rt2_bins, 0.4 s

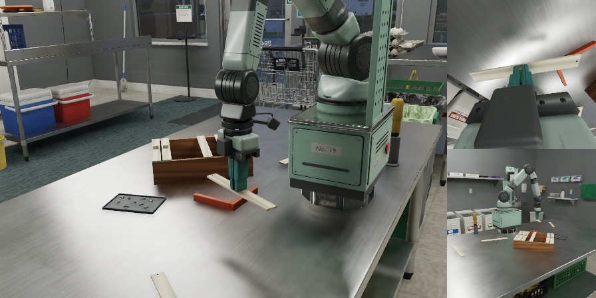R 129 327 128, 0 0 -100, 91 -41 0, 7. Camera -332 1118 513, 51 -80 -31, -85 -53 -3

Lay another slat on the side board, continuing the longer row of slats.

0 157 93 133 127 128 29 255
